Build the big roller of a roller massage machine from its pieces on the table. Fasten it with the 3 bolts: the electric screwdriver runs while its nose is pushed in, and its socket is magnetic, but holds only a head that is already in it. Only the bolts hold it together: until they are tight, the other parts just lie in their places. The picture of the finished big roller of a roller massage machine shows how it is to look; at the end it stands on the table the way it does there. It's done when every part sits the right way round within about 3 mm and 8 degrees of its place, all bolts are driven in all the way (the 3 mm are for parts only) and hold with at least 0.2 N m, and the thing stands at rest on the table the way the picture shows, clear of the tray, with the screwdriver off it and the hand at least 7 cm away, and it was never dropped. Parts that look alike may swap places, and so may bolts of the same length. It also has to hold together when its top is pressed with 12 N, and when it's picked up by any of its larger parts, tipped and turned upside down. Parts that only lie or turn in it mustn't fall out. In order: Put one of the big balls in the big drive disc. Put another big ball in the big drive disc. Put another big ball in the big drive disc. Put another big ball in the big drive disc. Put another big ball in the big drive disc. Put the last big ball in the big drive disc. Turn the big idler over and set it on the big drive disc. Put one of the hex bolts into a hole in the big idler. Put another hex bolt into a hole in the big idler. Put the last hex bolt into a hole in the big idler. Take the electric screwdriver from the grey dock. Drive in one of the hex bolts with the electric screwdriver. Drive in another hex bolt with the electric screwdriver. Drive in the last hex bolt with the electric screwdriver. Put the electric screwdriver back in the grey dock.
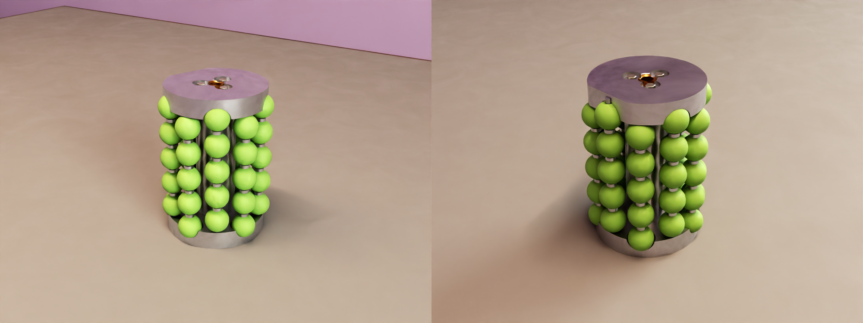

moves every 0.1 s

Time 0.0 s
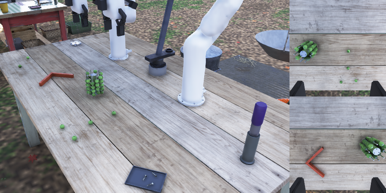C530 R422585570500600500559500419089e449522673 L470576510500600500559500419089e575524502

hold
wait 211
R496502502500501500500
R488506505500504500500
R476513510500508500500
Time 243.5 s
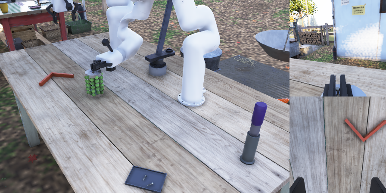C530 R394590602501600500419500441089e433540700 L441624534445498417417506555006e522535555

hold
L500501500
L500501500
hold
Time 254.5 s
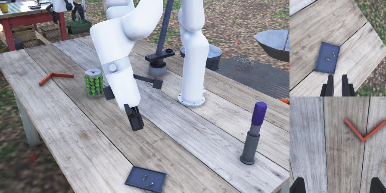C530 R394590602500600500419500441089e433540700 L496612403531590471495471404012e531523507

L529526474510486509500
L523532481509487509500
L517540487509486509500
L510546494510486509500
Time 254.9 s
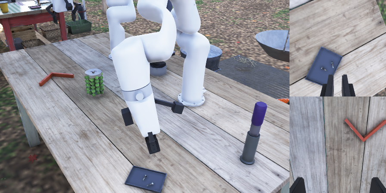C530 R394590602500600500419500441089e433540700 L506625394523597490518485403012e522530497

L504550499510487509500
L501546502508489507500
L499537503505492505500
L499521502503496503500
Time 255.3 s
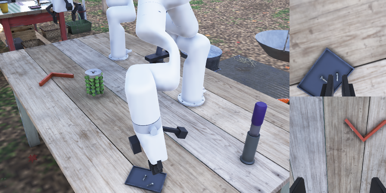C530 R394590602500600500419500441089e433540700 L508643394514599504535499406012e517538487

L500509501
hold
hold
hold
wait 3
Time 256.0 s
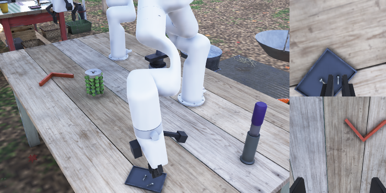C530 R394590602501600500419500441089e433540700 L508646394513599506536501407012e516538485

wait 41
L500501500
L500507500500499500500
L500515500500498500500
L500521500500498500500
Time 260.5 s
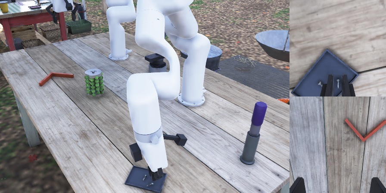C530 R394590602500600500419500441089e433540700 L507650394513599506538501407012e515540485

L500521500
L501515500
L500508500
hold
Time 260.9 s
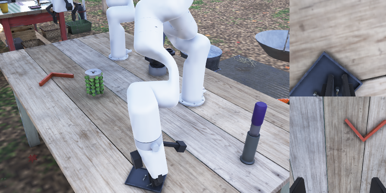C530 R394590602500600500419500441089e433540700 L508655394513599506538500408012e514542482

L499502501
L500501500
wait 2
L500501500500500500494
L500501500500500500494
L500501500500500500494
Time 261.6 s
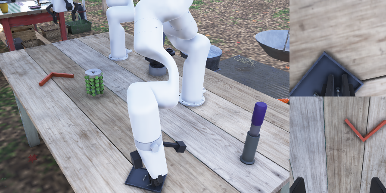C530 R394590602501600500419500441089e433540700 L508655394513599506538500408009e514542482

hold
hold
hold
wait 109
L500495500
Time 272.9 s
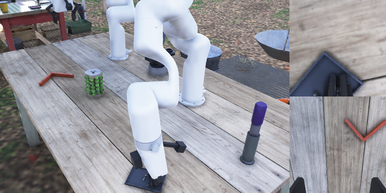C530 R394590602501600500419500441089e433540700 L508655394513599506538500408006e514542482

L500485500499501499500
L499470499496504497500
L499457499494509493500
L496454503493512491500
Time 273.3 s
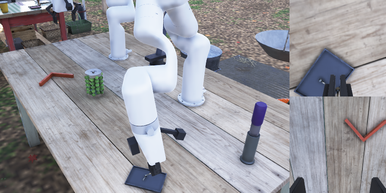C530 R394590602501600500419501441089e433540700 L507642394519598498530492405006e515537488

L491458509492512490500
L482464517492513489500
L473470524491514489500
L468476530491513489500
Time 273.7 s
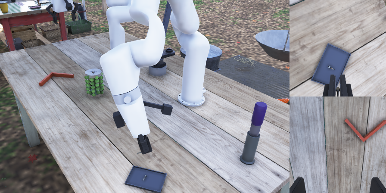C530 R394590602501600500419501441089e433540700 L499628403531593481509477403006e519530502

L464478532491513489500
L463481533492513489500
L462482534492513489500
L462482534492512490500
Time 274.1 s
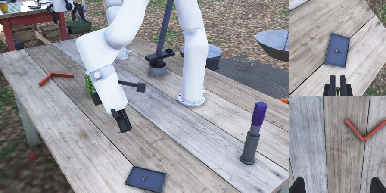C530 R394590602501600500419501441089e433540700 L483619416538585463487466407006e522526513

L464481534492512490500
L464481536492513490500
L464484537491513489500
L465486539491513489500
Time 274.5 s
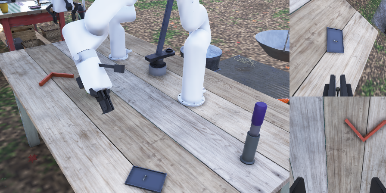C530 R394590602501600500419501441089e433540700 L468612431541573446465458416006e524525520

L468486541491513489500
L471487542491513490500
L474489541492512490500
L475492543491513489500
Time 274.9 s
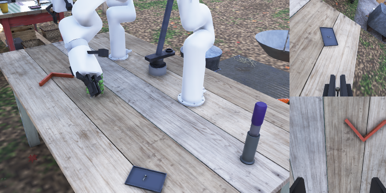C530 R394590602501600500419501441089e433540700 L457607449539560430444456430006e523525527

L477494546491513489500
L479496548491513489500
L480496548491513490500e495507525
L483499548491513490500
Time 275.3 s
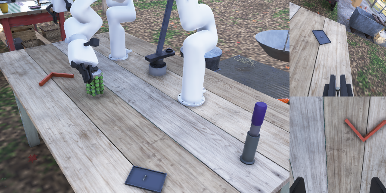C530 R394590602501600500419501441089e433540700 L448605469532544416425457449006e521528535

L485499549491513490500
L488500549491513490500
L490500552491513490500
L493501552492512490500
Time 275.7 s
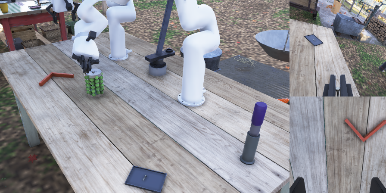C530 R394590602501600500419501441089e433540700 L443605490520529406412464470006e521531545

L494503552492512490500
L494505555491512490500
L495505554491512491500
L495505554491512490500
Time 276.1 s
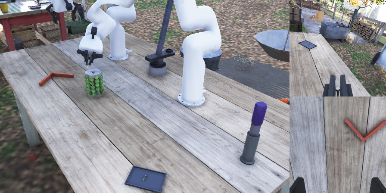C530 R394590602501600500419501441089e433540700 L441607513505516401404475491006e522535554

L494505552492512490500
L493508550492513490500
L493511548491514490500
L495520534491512491500e502519523
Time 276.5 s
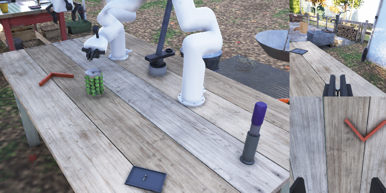C530 R394590602501600500419501441089e433540700 L438610534488504401401490512006e523541564

L496530522492512491500
L497531509494509493500
L499525503496506496500
L500514500
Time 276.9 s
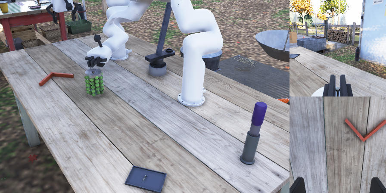C530 R394590602500600500419500441089e433540700 L437622538477498403403499523006e522549571

hold
hold
L500500500
hold
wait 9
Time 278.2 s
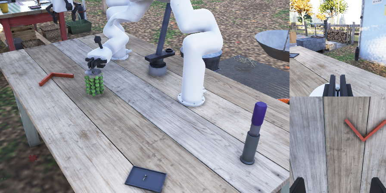C530 R394590602501600500419500441089e433540700 L437623538477498403403499523006e522549571

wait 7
L499501500
hold
L500501500
L501501500
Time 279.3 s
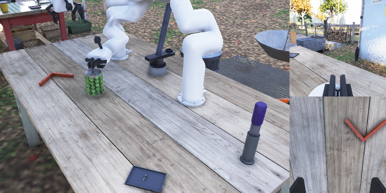C530 R394590602501600500419500441089e433540700 L437623538477498403403499523006e521550571

L500502500
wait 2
L500500500
L500501500
hold
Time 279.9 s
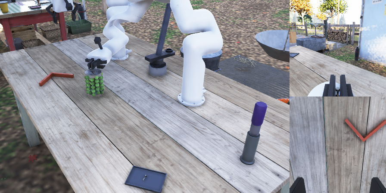C530 R394590602501600500419500441089e433540700 L437624538477498403403499523006e521550571

L500501500
hold
L501501500
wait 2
L500501500
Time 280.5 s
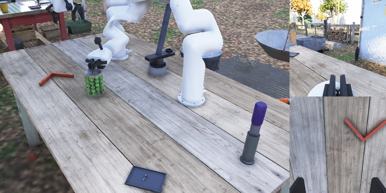C530 R394590602501600500419500441089e433540700 L437624538477498403403499523006e521550571

hold
hold
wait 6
L500501501
hold
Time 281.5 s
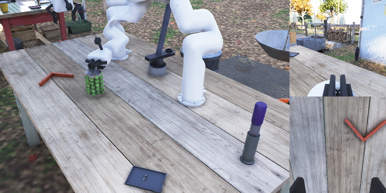C530 R394590602501600500419500441089e433540700 L437624538477498403403499523006e521550572

L500502500500500499500
hold
hold
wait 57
L500501500
